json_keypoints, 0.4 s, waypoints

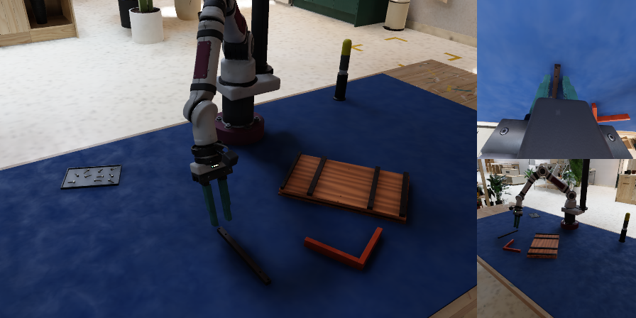R 394 -284 45, 31 1 -95, -3 100 0, 24. Camera 1036 -634 653, -72 45 -53, 52 85 1
{"arm": {"points": [357.3, -285.3, 158.9, 394.8, -305.7, 44.7, 393.6, -262.1, 44.8]}}

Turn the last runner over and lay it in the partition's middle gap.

{"arm": {"points": [355.7, -285.1, 130.0, 393.1, -305.6, 15.7, 391.9, -262.0, 15.9]}}
